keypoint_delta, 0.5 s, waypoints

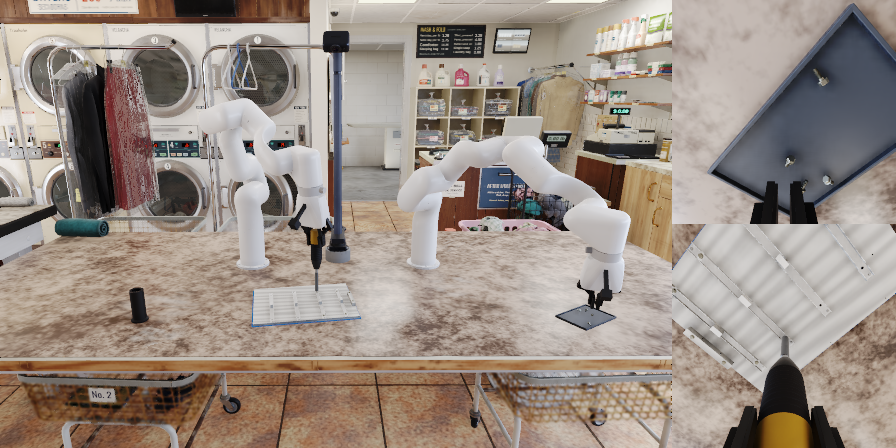R -65 431 1371, 7 99 9, -82 1 57, 36. L 762 576 1223, 7 98 19, -94 0 34, 8. Camera 627, 0 27 96, 100 0 0

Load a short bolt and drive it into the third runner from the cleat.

R500501499472501521529501481 L500500500496500501504500498
